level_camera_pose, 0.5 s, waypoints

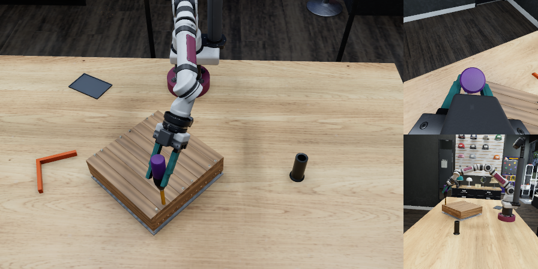R -124 847 616, -34 78 -52, -84 -1 54, 36. Camera 1080, -1 74 67, 100 1 0
R469712404466578448416499554036

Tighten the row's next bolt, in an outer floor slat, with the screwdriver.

R469713404466578448416500554001
